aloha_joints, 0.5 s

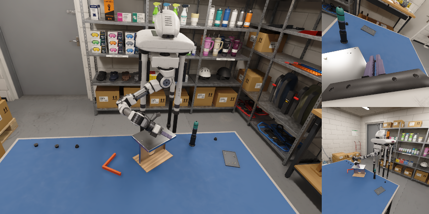R joints 78 63 -79 106 -64 73 -96, 707 -11 986, 13 86 -49, 83 18 53, 6. Torso joints 686. Base. Camera 1573 -202 1700, -86 12 -50, 10 99 7
[1.353, 1.092, -1.384, 1.858, -1.109, 1.277, -1.676, 0.06, 0.686, 0.000, 0.000, 0.000]

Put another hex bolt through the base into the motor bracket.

[1.406, 1.062, -1.328, 1.520, -0.800, 1.465, -1.502, 0.00, 0.686, 0.000, 0.000, 0.000]
